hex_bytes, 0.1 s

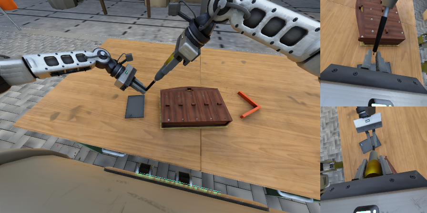R 24 234 341, -56 82 11, 19 0 98, 34. L -80 373 362, 72 68 -15, -20 0 -98, 14. Base. Head 11 55. Camera 1238, 0 82 58, 100 0 0

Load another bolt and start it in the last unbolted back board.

7FE8007CB800800800C6B7FE8067D3800800800E01800800800800800
